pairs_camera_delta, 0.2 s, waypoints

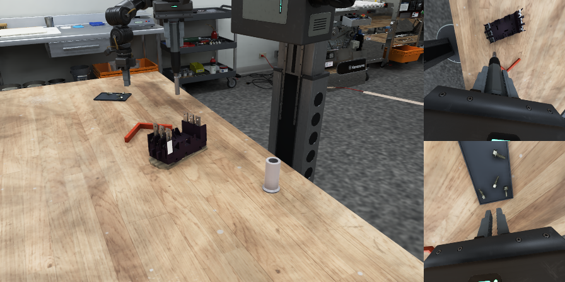R -381 -262 1585, 1 91 42, 10 -42 90, 11. L -114 -301 1077, 1 90 44, -96 13 -25, 29. Base. Camera 540, -1 -90 -44

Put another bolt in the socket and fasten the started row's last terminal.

R: position x=-14 y=-3 z=+28 rotation rx=+1.3 ry=+1.9 rz=+0.9 grip=+4 | L: position x=+0 y=-1 z=+0 grip=-29 | base forward=+0 left=+0 turn_left=+0.0
